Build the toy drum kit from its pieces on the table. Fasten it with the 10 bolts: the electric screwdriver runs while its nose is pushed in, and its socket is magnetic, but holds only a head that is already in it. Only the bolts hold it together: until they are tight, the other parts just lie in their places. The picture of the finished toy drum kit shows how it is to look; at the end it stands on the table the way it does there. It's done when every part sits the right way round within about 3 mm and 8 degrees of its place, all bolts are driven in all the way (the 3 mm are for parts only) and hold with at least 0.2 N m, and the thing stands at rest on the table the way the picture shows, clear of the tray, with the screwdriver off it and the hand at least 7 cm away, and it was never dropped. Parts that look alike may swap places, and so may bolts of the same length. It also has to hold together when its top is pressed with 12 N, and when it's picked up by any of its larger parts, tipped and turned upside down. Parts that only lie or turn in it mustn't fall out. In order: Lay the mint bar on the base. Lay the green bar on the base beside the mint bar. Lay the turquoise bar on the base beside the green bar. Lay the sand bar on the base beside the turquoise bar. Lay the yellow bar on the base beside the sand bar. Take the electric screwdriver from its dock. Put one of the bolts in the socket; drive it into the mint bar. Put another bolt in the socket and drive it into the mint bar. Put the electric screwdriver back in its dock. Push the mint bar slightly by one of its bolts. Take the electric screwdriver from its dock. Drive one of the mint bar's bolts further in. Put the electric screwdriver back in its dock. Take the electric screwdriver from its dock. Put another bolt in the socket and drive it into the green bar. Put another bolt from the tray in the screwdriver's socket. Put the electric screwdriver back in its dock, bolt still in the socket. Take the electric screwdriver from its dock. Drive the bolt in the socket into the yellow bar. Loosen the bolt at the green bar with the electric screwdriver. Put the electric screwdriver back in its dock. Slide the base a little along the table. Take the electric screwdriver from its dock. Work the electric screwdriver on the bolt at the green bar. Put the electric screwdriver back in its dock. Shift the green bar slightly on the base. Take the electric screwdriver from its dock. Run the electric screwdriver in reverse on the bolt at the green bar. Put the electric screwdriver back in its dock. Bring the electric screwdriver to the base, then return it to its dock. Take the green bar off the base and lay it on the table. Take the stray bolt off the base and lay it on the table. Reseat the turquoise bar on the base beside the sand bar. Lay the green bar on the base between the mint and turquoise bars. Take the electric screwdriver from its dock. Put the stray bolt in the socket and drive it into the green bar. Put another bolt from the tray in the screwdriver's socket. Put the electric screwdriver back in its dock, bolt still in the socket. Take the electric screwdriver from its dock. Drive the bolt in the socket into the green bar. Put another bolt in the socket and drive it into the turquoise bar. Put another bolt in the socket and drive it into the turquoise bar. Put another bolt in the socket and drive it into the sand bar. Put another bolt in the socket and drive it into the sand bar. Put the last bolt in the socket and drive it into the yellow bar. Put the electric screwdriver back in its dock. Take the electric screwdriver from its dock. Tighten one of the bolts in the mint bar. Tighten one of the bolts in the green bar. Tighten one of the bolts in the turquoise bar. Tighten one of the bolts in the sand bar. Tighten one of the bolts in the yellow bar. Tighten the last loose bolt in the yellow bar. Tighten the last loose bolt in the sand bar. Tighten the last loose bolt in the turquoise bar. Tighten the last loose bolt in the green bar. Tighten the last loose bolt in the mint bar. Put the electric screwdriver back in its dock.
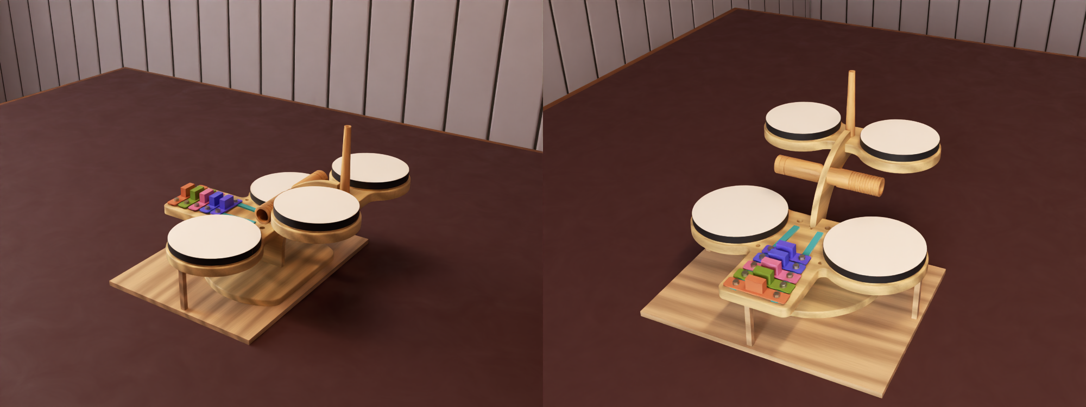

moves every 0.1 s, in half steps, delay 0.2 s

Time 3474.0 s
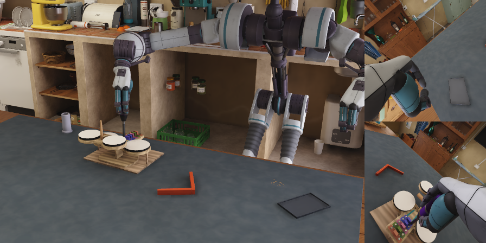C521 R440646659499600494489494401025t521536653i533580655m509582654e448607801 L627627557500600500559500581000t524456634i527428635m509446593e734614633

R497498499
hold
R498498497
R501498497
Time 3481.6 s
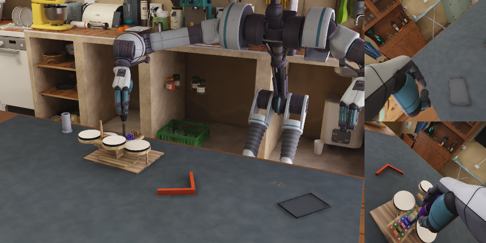C521 R440646659498600494489494401024t522536653i533580654m510582654e448608801 L627627557500600500559500581000t524456634i527428635m509446593e734614633

hold
hold
hold
hold
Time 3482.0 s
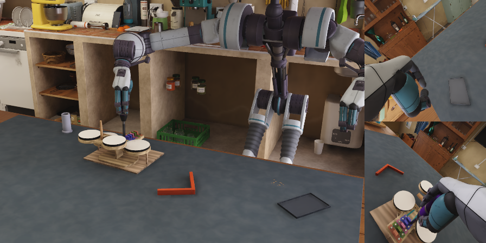C521 R440646659498600494489494401024t522536653i533580654m510582654e448608801 L627627557500600500559500581000t524456634i527428635m509446593e734614633

hold
hold
Rt501528491
hold
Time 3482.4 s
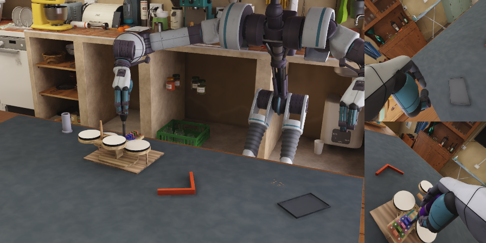C521 R440646659498600494489494401024t522536653i533580654m510582654e448608801 L627627557500600500559500581000t524456634i527428635m509446593e734614633

Ri498491498
Rt501527491
R500498500
hold
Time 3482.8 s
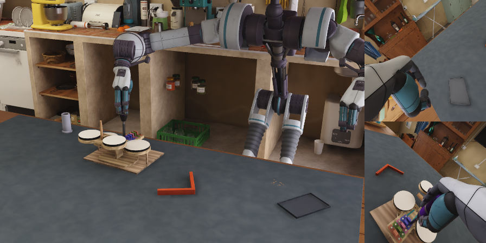C521 R440646659498600495489494401024t522536653i533580655m510582654e448608801 L627627557500600500559500581000t524456634i527428635m509446593e734614633

R498498501t501526491i499492497m499484493
Rt501525492
Ri499492498
Rt501526491
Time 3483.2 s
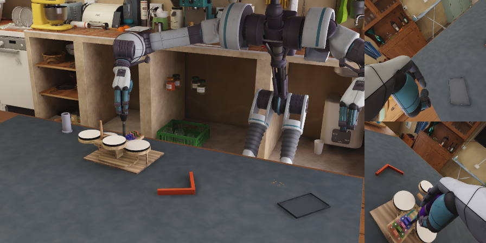C521 R439646659499600495489494401024t522536653i534580654m510582654e448607801 L627627557500600500559500581000t524456634i527428635m509446593e734614633

R499498498
R501498497
hold
R504500500
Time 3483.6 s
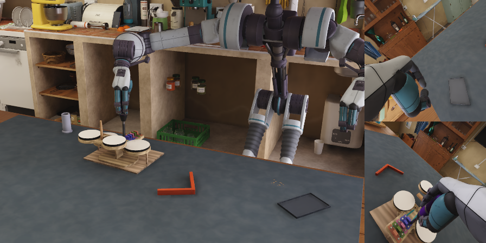C521 R439646659499600494489494401024t522536653i534580654m510582654e448608801 L627627557500600500559500581000t524456634i527428635m509446593e734614633

hold
R502498503t501525492
hold
R499498503
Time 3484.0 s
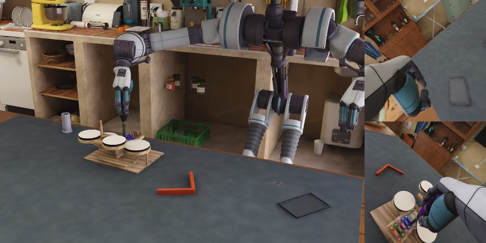C521 R440646659498600494489494401024t522536653i534580655m510582654e448607801 L628627557500600500559500581000t524456634i527428635m509446593e734614633

R499500503
R497500502
R497498499m499484494
hold
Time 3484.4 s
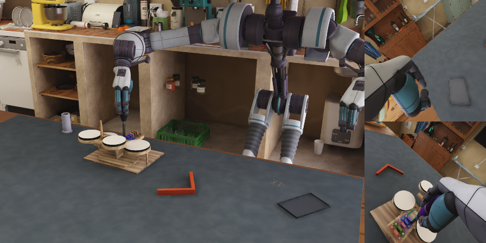C521 R439646660498600494489494401025t522536653i534580654m510582654e448607802 L628627557500600500559500581000t524456634i527428635m509446593e734614633

R498500497t501525492
R501500497
R502498499t501524492
R503498501
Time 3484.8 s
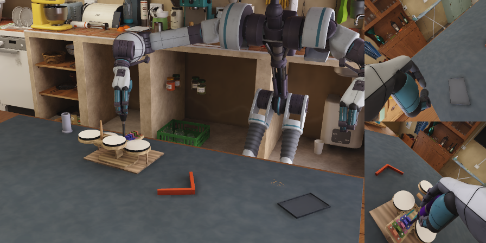C521 R439646659499600494489494401025t522536653i534580655m509582654e448608801 L627627557500600500559500581000t524456634i527428635m509446593e734614633

hold
hold
Rt501525492
hold
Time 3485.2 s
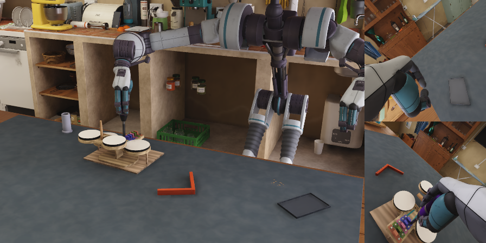C521 R440646659498600494489494401025t522536653i534580655m509582654e448607801 L627627557500600500559500581000t524456634i527428635m509446593e734614633

hold
hold
hold
hold
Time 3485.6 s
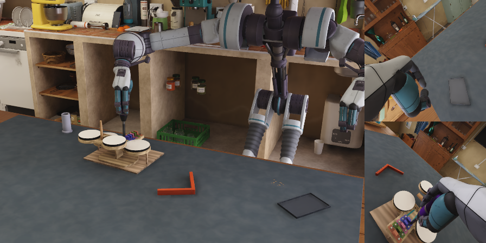C521 R440646659498600494489494401025t522536653i534580655m509582654e448607801 L627627557500600500559500581000t524456634i527428635m509446593e734614633

hold
Rt501524492
R500500500
hold
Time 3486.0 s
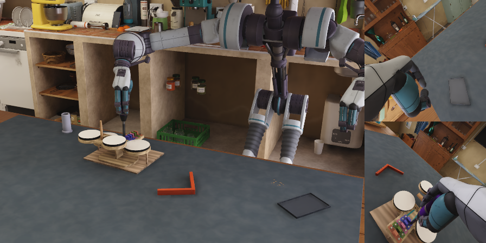C521 R440646659498600494489494401025t522536653i534580655m509582654e448607801 L627627557500600500559500581000t524456634i527428635m509446593e734614633

Rt501525492
hold
hold
hold
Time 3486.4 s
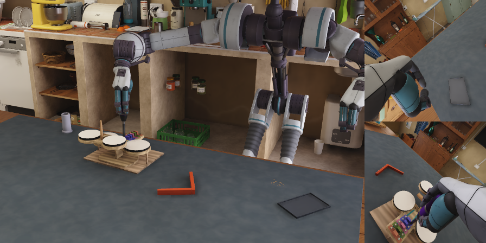C521 R440646659498600494489494401025t522536653i534580655m509582654e448608801 L627627557500600500559500581000t524456634i527428635m509446593e734614633

hold
hold
hold
hold
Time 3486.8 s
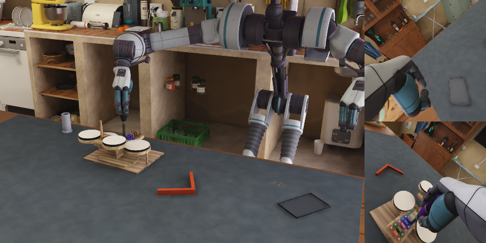C521 R440646659498600494489494401025t522536653i534580655m509582654e448608801 L627627557500600500559500581000t524456634i527428635m509446593e734614633

hold
hold
hold
hold
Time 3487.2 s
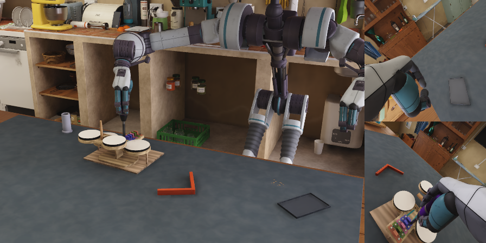C521 R440646659498600494489494401025t522536653i534580655m509582654e448608801 L627627557500600500559500581000t524456634i527428635m509446593e734614633

hold
hold
hold
hold
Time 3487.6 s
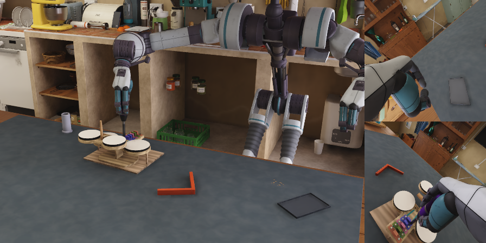C521 R440646659498600494489494401025t522536653i534580655m509582654e448608801 L627627557500600500559500581000t524456634i527428635m509446593e734614633

hold
hold
hold
hold
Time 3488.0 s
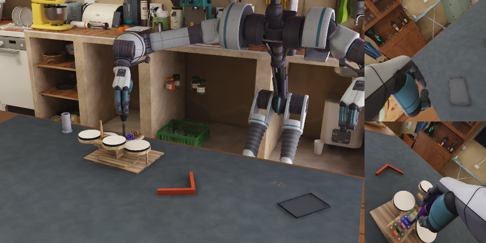C521 R440646659498600494489494401025t522536653i534580655m509582654e448608801 L627627557500600500559500581000t524456634i527428635m509446593e734614633

hold
hold
hold
hold
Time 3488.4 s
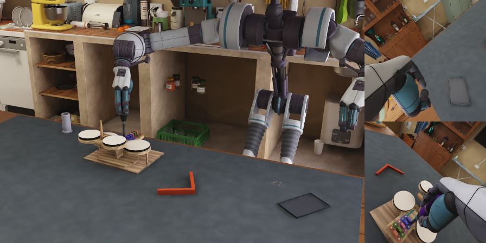C521 R440646659498600494489494401025t522536653i534580655m509582654e448608801 L627627557500600500559500581000t524456634i527428635m509446593e734614633

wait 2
R500502500
R500506500
R501508502
R500510500
R498510501
R500510500
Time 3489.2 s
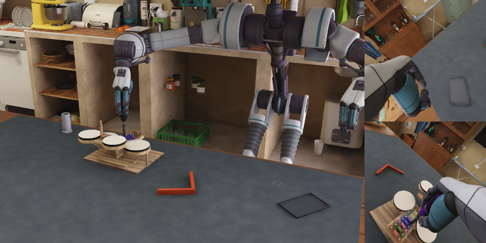C521 R440646659498600494489494401024t522536653i534580655m509582654e448608801 L628627557500600500559500581000t524456634i527428635m509446593e734614633

hold
R500508500m499484493
hold
R498508501
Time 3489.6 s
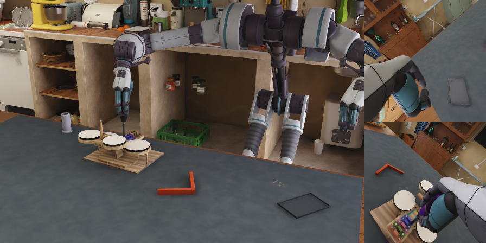C521 R440647659498600494489494401024t522536653i534580655m509582654e448608801 L628627557500600500559500581000t524456634i527428635m509446593e734614633

Rt501526491i498491497
hold
R499502498
R499498498t502528490m499483493
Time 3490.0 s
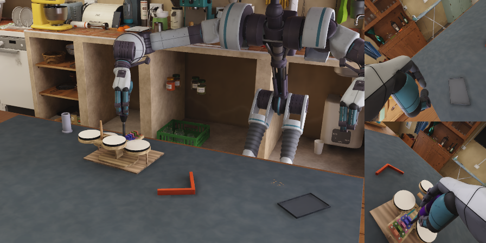C521 R440647660498600494489494401024t522536653i534580654m509582653e448608801 L628627557500600500559500581000t524456634i527428635m509446593e734614633

R499498498i498490497
R500498500
Rt502528490m499482493
R500496500
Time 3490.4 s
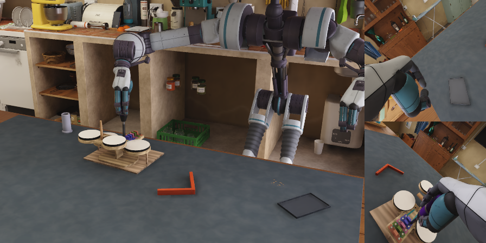C521 R440647659498600494489494401024t522537653i533580654m509582653e448608801 L628627557500600500559500581000t524456634i527428635m509446593e734614633

R501494502
R501492502t501528490
R500490500
R501488497m500483493
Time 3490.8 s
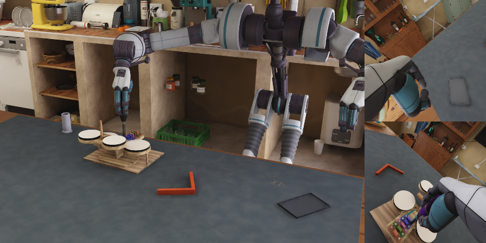C521 R440646660499600495489494401024t522536653i533580654m508582654e448607801 L627627557500600500559500581000t524456634i527428635m509446593e734614633

Rt501527491
Ri499491498
hold
Rm499484493
